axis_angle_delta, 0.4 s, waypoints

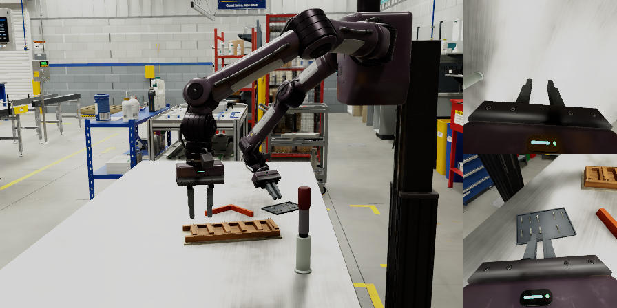R 332 -313 796, -45 67 -59, 83 56 0, 11. L 520 483 976, 0 0 -100, 97 26 0, 31. Base. Camera 348 1609 1336, 8 -98 -19, -100 -8 -1

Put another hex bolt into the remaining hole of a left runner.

right position: -1.4 2.5 -1.2; rotation: 0.00 0.09 1.00 1.0
left position: 0.0 0.0 0.0
base: 0.0 0.0 0.0
